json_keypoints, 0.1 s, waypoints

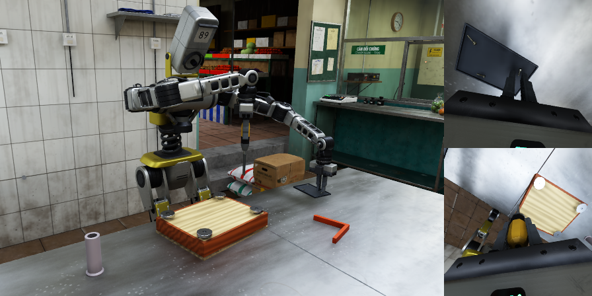R 422 23 314, 0 0 -100, 71 -70 -1, 31. L 483 446 26, 0 0 -100, 99 11 0, 12. Base. Camera 1338 -854 587, -74 62 -25, 64 77 2
{"right": {"points": [422.3, 22.8, 434.4, 403.9, 41.3, 314.5, 440.0, 5.5, 314.2]}, "left": {"points": [482.7, 446.1, 146.4, 498.9, 448.0, 26.5, 466.7, 444.6, 26.4]}, "base": [0.0, 0.0, 0.000]}

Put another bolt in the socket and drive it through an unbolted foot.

{"right": {"points": [422.6, 24.3, 435.3, 414.7, 31.2, 315.3, 429.2, 17.3, 315.3]}, "left": {"points": [485.0, 445.4, 133.1, 500.8, 447.7, 13.0, 468.7, 444.4, 13.1]}, "base": [0.0, 0.0, 0.001]}
